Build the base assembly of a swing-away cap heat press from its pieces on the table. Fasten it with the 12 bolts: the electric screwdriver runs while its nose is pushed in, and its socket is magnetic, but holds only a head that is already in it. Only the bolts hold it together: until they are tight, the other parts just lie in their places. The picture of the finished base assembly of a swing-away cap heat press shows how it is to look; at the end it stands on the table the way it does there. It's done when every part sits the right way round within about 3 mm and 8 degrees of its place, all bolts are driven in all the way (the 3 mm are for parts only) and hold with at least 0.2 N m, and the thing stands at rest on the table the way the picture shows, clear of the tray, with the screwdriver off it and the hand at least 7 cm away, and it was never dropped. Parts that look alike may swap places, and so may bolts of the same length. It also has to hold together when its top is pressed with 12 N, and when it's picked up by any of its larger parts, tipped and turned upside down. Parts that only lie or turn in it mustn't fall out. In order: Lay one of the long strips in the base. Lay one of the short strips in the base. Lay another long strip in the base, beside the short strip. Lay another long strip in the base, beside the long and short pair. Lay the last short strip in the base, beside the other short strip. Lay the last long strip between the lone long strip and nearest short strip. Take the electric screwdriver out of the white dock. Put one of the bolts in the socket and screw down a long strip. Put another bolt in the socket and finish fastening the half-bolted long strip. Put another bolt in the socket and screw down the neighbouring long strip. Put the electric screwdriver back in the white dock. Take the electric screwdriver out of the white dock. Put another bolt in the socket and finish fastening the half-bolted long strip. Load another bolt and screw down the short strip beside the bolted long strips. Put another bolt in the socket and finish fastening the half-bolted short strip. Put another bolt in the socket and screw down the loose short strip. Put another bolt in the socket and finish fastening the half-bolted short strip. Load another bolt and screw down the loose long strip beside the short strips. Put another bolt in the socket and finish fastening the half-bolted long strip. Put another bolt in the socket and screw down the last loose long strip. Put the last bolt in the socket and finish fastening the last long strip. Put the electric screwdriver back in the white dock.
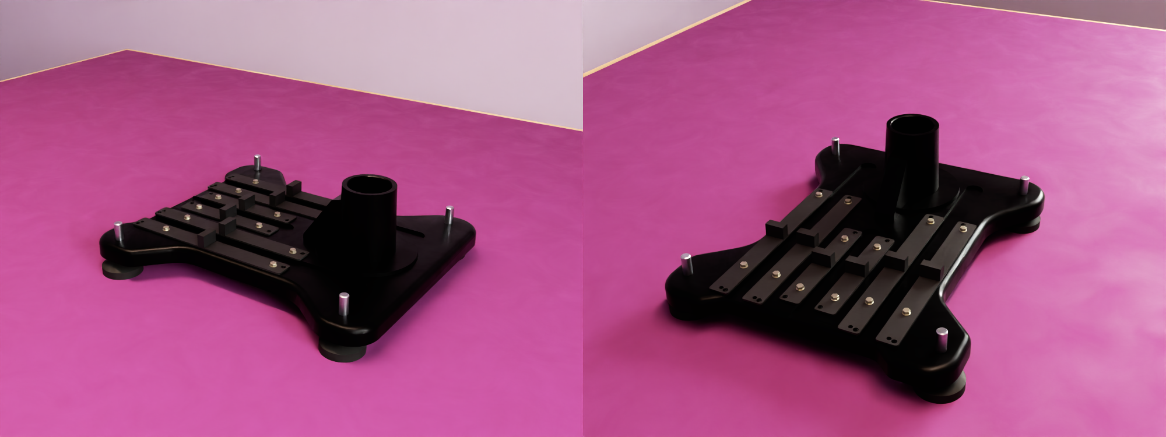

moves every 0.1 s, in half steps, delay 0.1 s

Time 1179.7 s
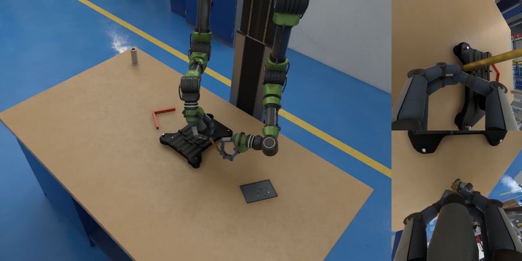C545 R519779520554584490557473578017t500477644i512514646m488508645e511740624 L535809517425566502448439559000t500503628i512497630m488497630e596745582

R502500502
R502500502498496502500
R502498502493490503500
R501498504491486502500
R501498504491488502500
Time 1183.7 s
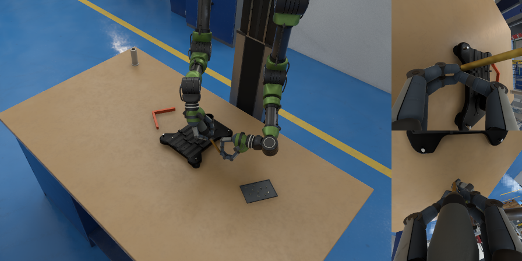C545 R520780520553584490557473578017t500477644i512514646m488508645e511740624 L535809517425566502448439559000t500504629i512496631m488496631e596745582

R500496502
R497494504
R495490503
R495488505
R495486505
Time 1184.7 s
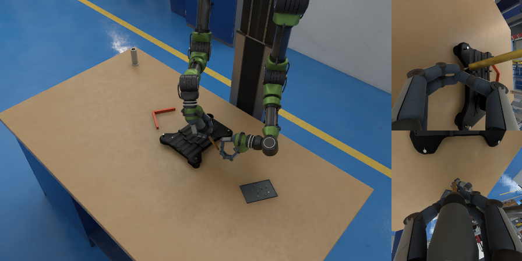C545 R518777520554584490556473578017t500477644i512514646m488508646e510739624 L535809517425566502448439559000t500505629i512496631m488496631e596745582

hold
Lm500501500
hold
hold
hold
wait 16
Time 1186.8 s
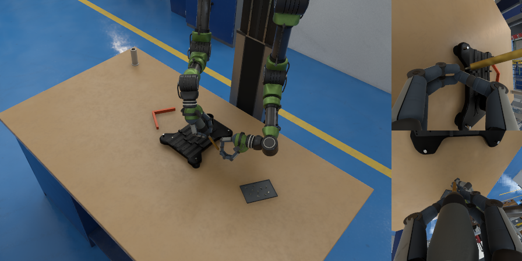C545 R518777520554584491556473578017t500477644i512514646m488508646e510739624 L535809517425566502448439559000t500505629i512496631m488496631e596745582

hold
hold
hold
hold
hold
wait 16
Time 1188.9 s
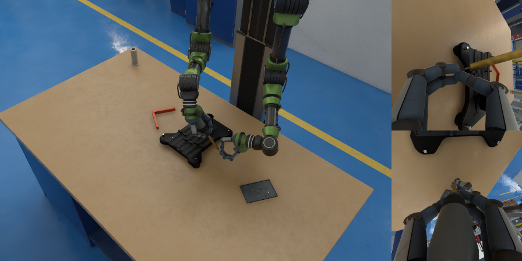C545 R518777520554584491556473578017t500477644i512514646m488508646e510739624 L535809517425566502448439559000t500505629i512496631m488496631e596745582

hold
hold
Rm500488494
hold
hold
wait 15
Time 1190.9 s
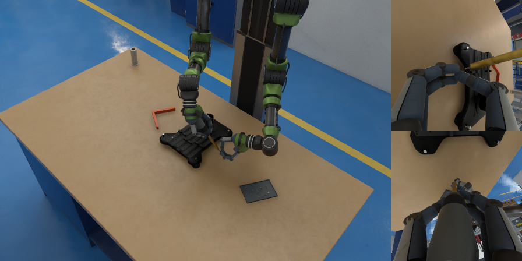C545 R518777520554584491556473578017t500477644i512514646m488508646e510739624 L535809517425566502448439559000t500505629i512496631m488496631e596745582

R497492504 L504506501
R491486506 L510514500498502498500
R488482510500500502500 L517518495495504495500
R487484516499500504500 L522518490494508491500
R487490524501500506500 L530520483491512484500t500501501i500499500m500499500
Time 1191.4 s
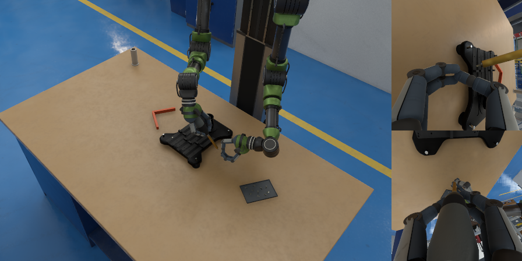C545 R516775521553584491556473578017t500477644i512514646m488508646e510739624 L537811516426567502447441561000t500505629i512496631m488496631e595745581

R485496536502500511500 L535520476488516479500t500505501i500495500m500496500
R485502548504500513500 L542518471486518477500t500508501i500492500m500492500
R483504558503500517500 L547518468484520475500t500508500i500492500
R481506566504502519500 L549516467485520473500
R478506571504502519500 L549516469485518471500m500497500
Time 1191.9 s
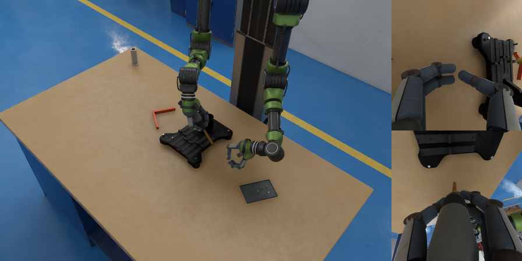C545 R512775530545589492559477577017t500477644i512514646m488508646e511741630 L546816510438578504448455573006t500512630i512489631m488489631e595744574

R476504571506502520500 L546514470487518471500
R474500570506502522500 L544516472487518471500
R474498564504502521500i500477489 L542518471487518473500
R472496560504500521500 L542518473487518473500
R473496558504500521500 L540516473487518473500
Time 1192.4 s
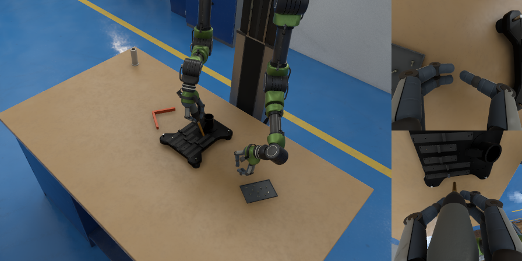C545 R507777545531595494563484576017t500477644i512514646m488508646e513744643 L556821503456590502451474583009t500514630i512488631m488487631e595744568

R473496556504502521500 L539516475487518473500
R477500557504502519500 L542516473488518475500
R481502557504502519500 L544514472488518475500
R488506561503500517500 L546512472490520476500
R494508566503500517500 L548510472491522474500
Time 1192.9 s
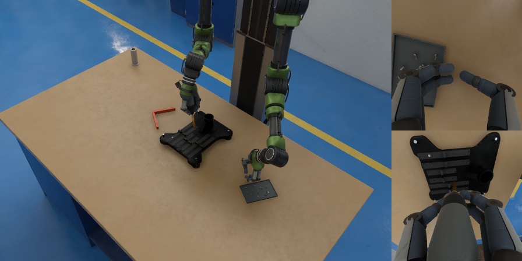C545 R501777557516599497566491574017t500477644i512514646m488508646e515745653 L566825496474597499460491591009t500514630i512488631m488487631e594743562

R499510569505500515500 L550506473491522474500
R503512570506500513500 L552502473493524472500
R504514566506500511500 L552500473493524472500
R505518560504500511500 L552498471495524473500
R503520547502500509500 L550496473495524473500
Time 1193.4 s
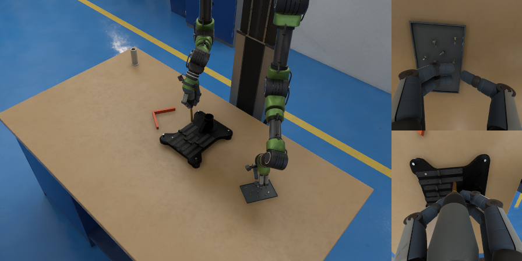C545 R501780572506600501567496574017t500477644i512514646m488508646e516744667 L578826490493600496477502597009t500514630i512488631m488487631e593742557

R503520535 L550494471495522473500
R501522525502500502500 L545496478497520475500
R501526516502500502500 L538498483498516479500
R500526510 L526504491501512486500
R501524506 L515512497
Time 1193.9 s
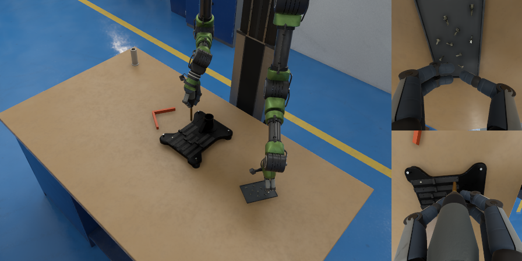C545 R501786578502600502567497574017t500477644i512514646m488508646e516742675 L588826484510599493493508599009t500514630i512488631m488487631e592740552

R500516502 L506512501
L502506502
R500500502
hold
hold
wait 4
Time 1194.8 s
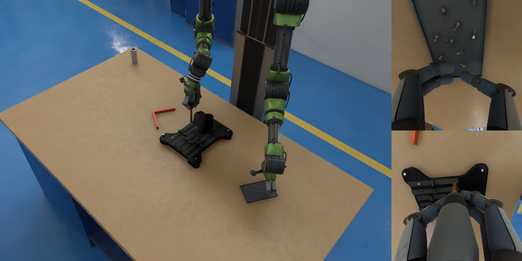C545 R501789578502600502567497574017t500477644i512514646m488508646e516742676 L589828484512599493495507600009t500514630i512488631m488487631e592740550

hold
hold
hold
hold
hold
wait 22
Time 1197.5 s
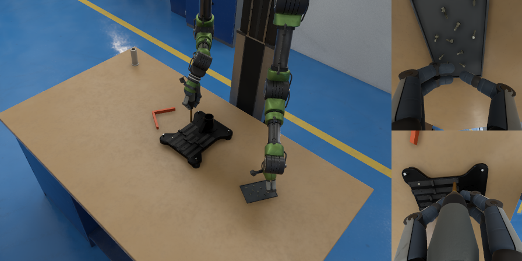C545 R501789578502600502567497574017t500477644i512514646m488508646e516742676 L589828484512599493495507600009t500514630i512488631m488487631e592740550

hold
hold
hold
hold
hold
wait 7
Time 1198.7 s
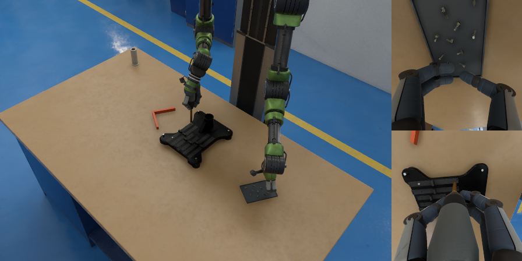C545 R501789578502600502567497574017t500477644i512514646m488508646e516742676 L589828484512599493495507600009t500514630i512488631m488487631e592740550

hold
hold
hold
hold
hold
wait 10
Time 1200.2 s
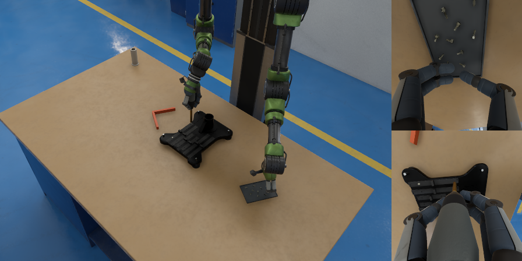C545 R501789578502600502567497574017t500477644i512514646m488508646e516742676 L589828484512599493495507600009t500514630i512488631m488487631e592740550

hold
hold
hold
hold
hold
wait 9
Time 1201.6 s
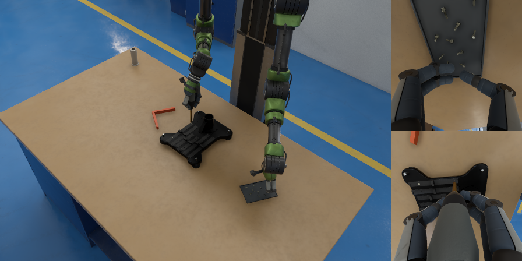C545 R501789578502600502567497574017t500477644i512514646m488508646e516742676 L589828484512599493495507600009t500514630i512488631m488487631e592740550

hold
hold
hold
hold
hold
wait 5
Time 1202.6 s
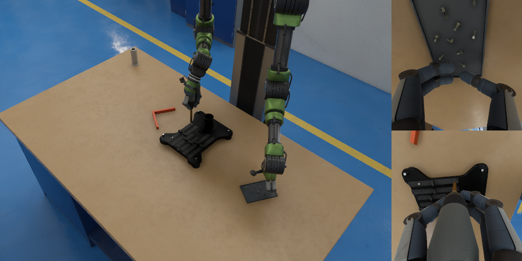C545 R501789578502600502567497574017t500477644i512514646m488508646e516742676 L589828484512599493495507600009t500514630i512488631m488487631e592740550

hold
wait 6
R499500504
R497504506
R497506507
R497506506
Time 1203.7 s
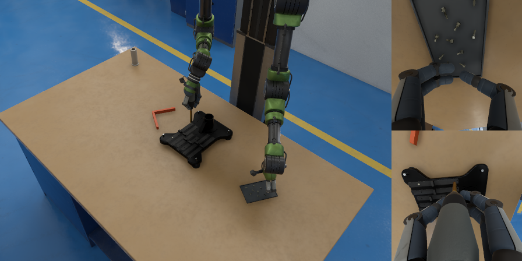C545 R501790578502600502567497574017t500477644i512514646m488508646e516742676 L589828484512599493495507600009t500514630i512488631m488487631e592740550

R499506504
hold
R502502502
R500502502
R499504504
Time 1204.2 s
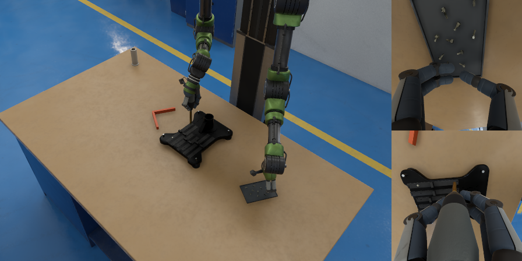C545 R500791579502600502567497574017t500477644i512514646m488508646e516742677 L589828484512599493495507600009t500514630i512488631m488487631e592740550

R499504504
R502504502
R500498502
hold
R500496502
hold
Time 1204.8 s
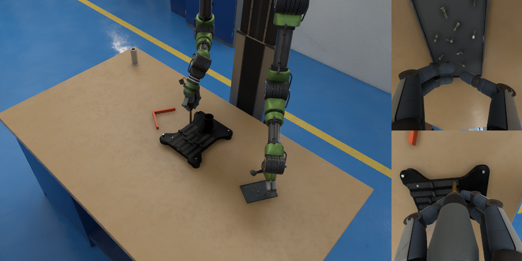C545 R500792579502600502567497574017t500477644i512514646m488508646e516742677 L589828484512599493495507600009t500514630i512488631m488487631e592740550

hold
hold
hold
hold
hold
hold
hold
hold
hold
Ri500477488
hold
hold
hold
hold
hold
hold
hold
hold
hold
hold
hold
hold
hold
hold
hold
hold
hold
hold
hold
hold
hold
hold
hold
hold
hold
Rm500489494
hold
hold
Rm500489495
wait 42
R502498502
R502500502
hold
R500502502
hold
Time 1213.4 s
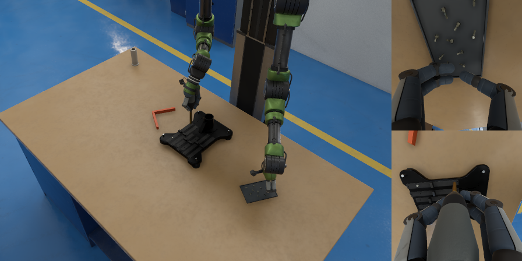C545 R500792579502600502567497574017t500477644i512514646m488508646e516742677 L589828484512599493495507600009t500514630i512488631m488487631e592740550

R499502504
R502502502
hold
R502500502
R502500502
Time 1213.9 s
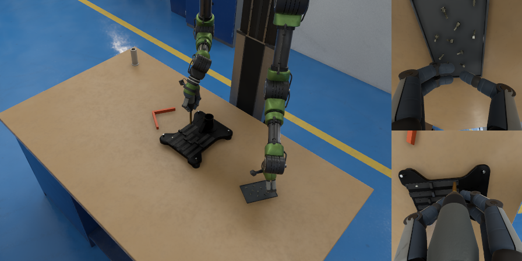C545 R500793579502600502567497574017t500477644i512514646m488508646e516742677 L589828484512599493495507600009t500514630i512488631m488487631e592740550

R502502502
hold
R501502504
hold
R499500504
hold
R497500504
R498500502
hold
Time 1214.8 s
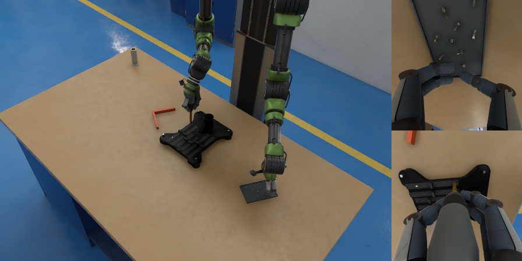C545 R500793579502600502567497574017t500477644i512514646m488508646e516742677 L589828484512599493495507600009t500514630i512488631m488487631e592740550

R500500500
R502498500
hold
R502500502
hold
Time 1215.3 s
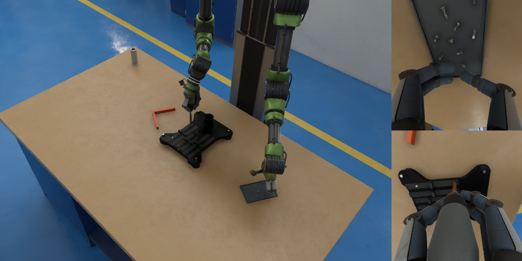C545 R500793579502600502567497574017t500477644i512514646m488508646e516742677 L589828484512599493495507600009t500514630i512488631m488487631e592740550

hold
R499498504
hold
hold
hold
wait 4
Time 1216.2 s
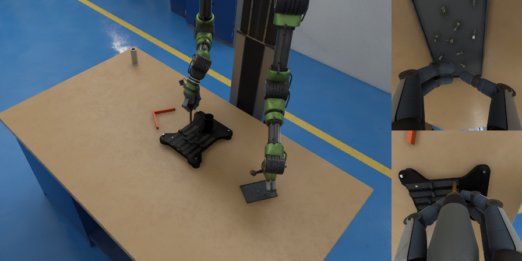C545 R500793579502600502567497574017t500477644i512514646m488508646e516742677 L589828484512599493495507600009t500514630i512488631m488487631e592740550

hold
hold
hold
hold
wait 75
R502502502
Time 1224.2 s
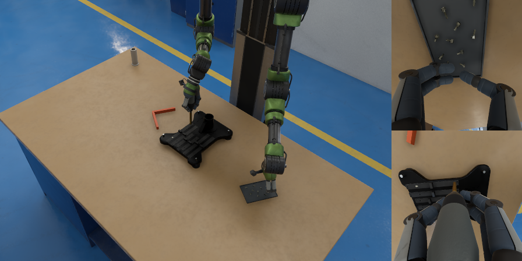C545 R500793579502600502567497574017t500477644i512514646m488508646e516742677 L589828484512599493495507600009t500514630i512488631m488487631e592740550

R502506502
R502510502
R500512502
R500512502
hold
R499512504
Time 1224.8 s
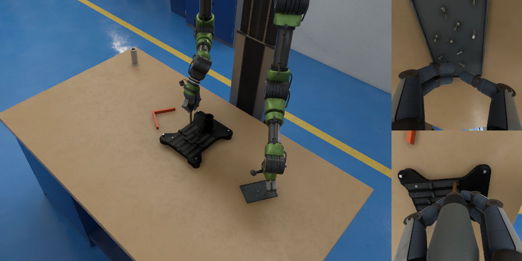C545 R500794579502600502567497574017t500477644i512514646m488508645e516742677 L589828484512599493495507600009t500514630i512488631m488487631e592740550

R501512504
R501514504t500522491
hold
hold
R499514504
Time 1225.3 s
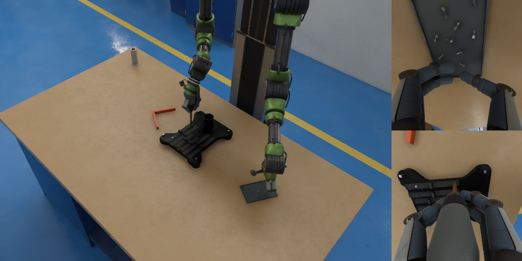C545 R500794579501600502567498574016t500477644i512514646m488508645e516742677 L589828484512599493495507600009t500514630i512488631m488487631e592740550

hold
R499514504
hold
R501516504
hold
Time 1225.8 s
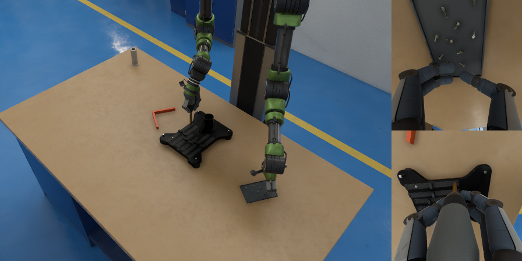C545 R500795578502600502567498574016t500477644i512514646m488508645e516742677 L589828484512599493495507600009t500514630i512488631m488487631e592740550

R501514504i500480492m500486492
R499514504
hold
Ri500480491
R501516504i500479491
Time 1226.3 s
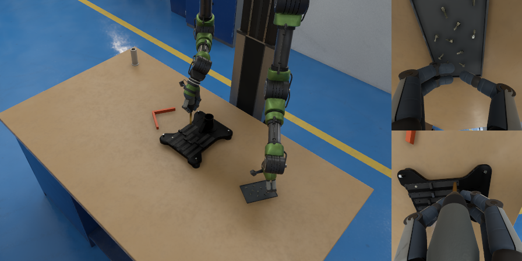C545 R500795578501600502567498574016t500478644i512514646m488508645e516742677 L589828484512599493495507600009t500514630i512488631m488487631e592740550

hold
hold
R499514504
hold
hold
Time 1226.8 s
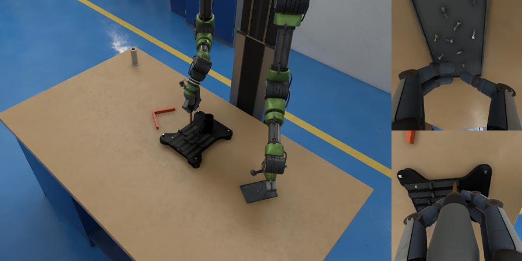C545 R500795578501600502567498574016t500478644i512514646m488508645e516742677 L589828484512599493495507600009t500514630i512488631m488487631e592740550

hold
R501514504
hold
hold
R499516504
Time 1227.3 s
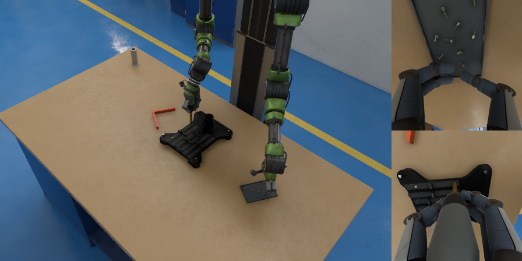C545 R500795578501600502567498574016t500478644i512514646m488508645e516742677 L589828484512599493495507600009t500514630i512488631m488487631e592740550

hold
hold
R501514506
hold
hold
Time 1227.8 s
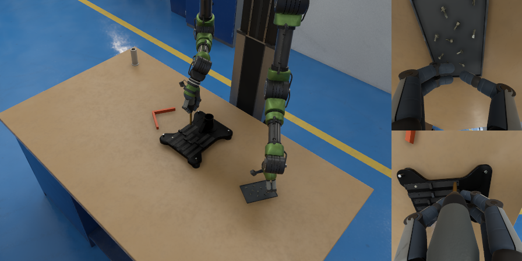C545 R500795578501600502567498575016t500478644i512514646m488508645e516742677 L589828484512599493495507600009t500514630i512488631m488487631e592740550

hold
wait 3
R499514504
hold
hold
hold
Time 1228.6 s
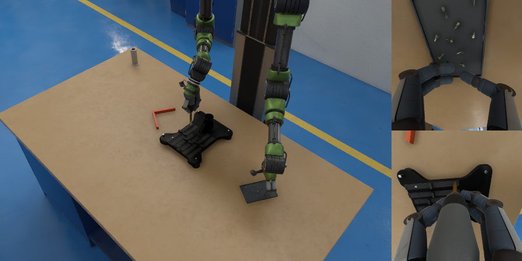C545 R500795578501600502567498574016t500478644i512514646m488508645e516742677 L589828484512599493495507600009t500514630i512488631m488487631e592740550

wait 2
R501510504
R499506504
R499500504
R501494504
R501486504
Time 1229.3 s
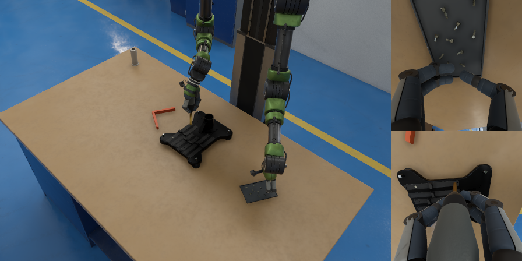C545 R500795578502600502567498574017t500478644i512514646m488508645e516742677 L589828484512599493495507600009t500514630i512488631m488487631e592740550

R501480504
R504470501
R507460497
R507464493
R507470493
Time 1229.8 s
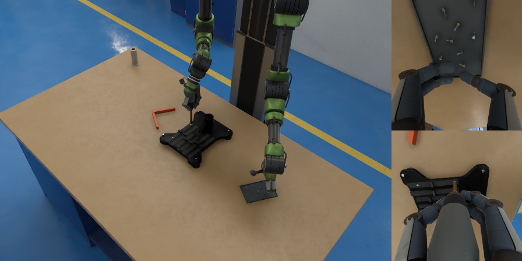C545 R501790578502600502567497574017t500477644i512514646m488508645e516742676 L589828484512599493495507600009t500514630i512488631m488487631e592740550

R505482495
hold
hold
hold
hold
hold
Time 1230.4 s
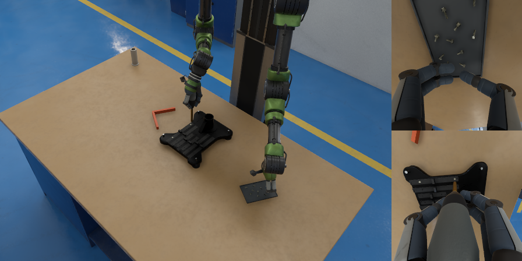C545 R502787577502600502567497574017t500477644i512514646m488508645e515742675 L589828484512599493495507600009t500514630i512488631m488487631e592740550

hold
hold
hold
hold
Rm500486493
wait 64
Ri500479490
hold
hold
hold
hold
hold
hold
hold
hold
hold
hold
hold
hold
hold
hold
hold
hold
hold
hold
hold
hold
hold
hold
hold
hold
hold
hold
hold
hold
hold
hold
hold
hold
hold
hold
hold
hold
hold
hold
hold
hold
hold
hold
hold
hold
hold
hold
hold
hold
hold
hold
hold
hold
hold
hold
hold
hold
hold
hold
hold
Rm500487493
hold
hold
hold
hold
hold
hold
hold
hold
hold
hold
hold
hold
hold
hold
hold
hold
hold
hold
hold
hold
hold
hold
hold
hold
hold
hold
hold
hold
hold
hold
hold
Ri500478490
hold
hold
hold
hold
hold
hold
hold
hold
hold
hold
hold
hold
hold
hold
hold
hold
hold
hold
Rm500487494
hold
hold
hold
hold
hold
hold
hold
hold
hold
hold
hold
hold
hold
hold
hold
hold
hold
hold
hold
hold
hold
hold
hold
hold
hold
hold
hold
hold
hold
hold
hold
hold
hold
hold
hold
hold
hold
Rm500486493
hold
hold
hold
hold
hold
hold
hold
hold
hold
hold
hold
hold
hold
hold
hold
hold
hold
hold
hold
hold
hold
hold
hold
hold
hold
hold
hold
hold
hold
hold
hold
hold
hold
hold
hold
hold
hold
hold
hold
hold
hold
hold
hold
hold
hold
hold
hold
hold
hold
hold
hold
hold
hold
hold
hold
hold
hold
hold
hold
L498498502
L494500501500502500500
L489500502500504500500
L487500502
L485502501500504500500
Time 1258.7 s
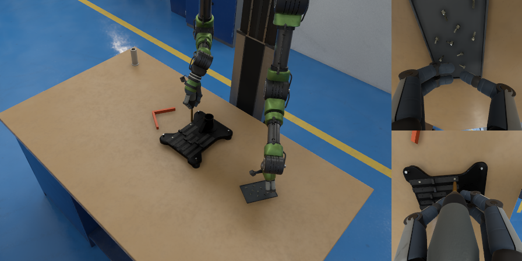C545 R502787577502600502567497574017t500477644i512514646m488508645e515742675 L588828483512599493496507600009t500514630i512488631m488487631e592740550

L485502501500504500500
L487502502500504500500
L488502500500504500500
L490504500500504500500
L489504502500506500500
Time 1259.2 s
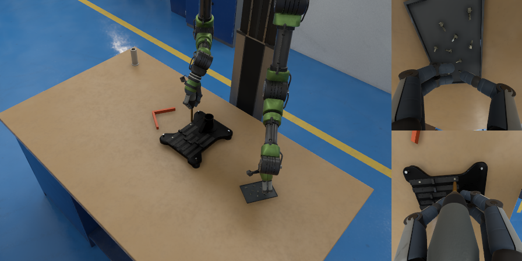C545 R502787577502600502567497574017t500477644i512514646m488508645e515742675 L585829483512599493499507600009t500514630i512488631m488487631e591739549

L491506502
L494506501
L498508502
L500508502
L500506502
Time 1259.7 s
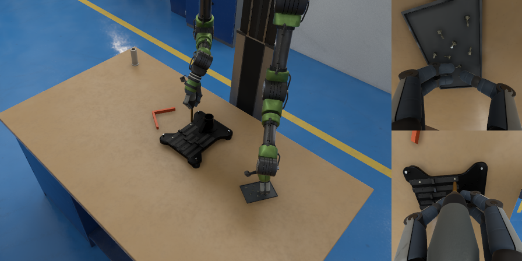C545 R502787577502600502567497574017t500477644i512514646m488508645e515742675 L583830483512599493502507600009t500514630i512488631m488487631e590739547

L500504500
hold
L502502502
L501502504
L501504504
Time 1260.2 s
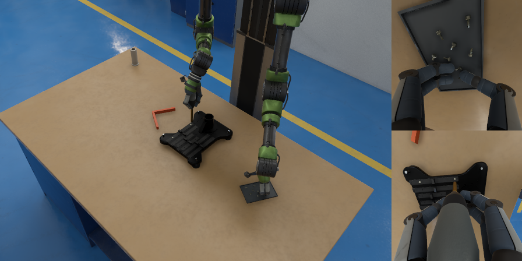C545 R502787577502600502567497574017t500477644i512514646m488508645e515742675 L583832483512599493502507600009t500513629i512488631m488487631e590739547

hold
L500498502
hold
Lt500502502
hold
L502498502
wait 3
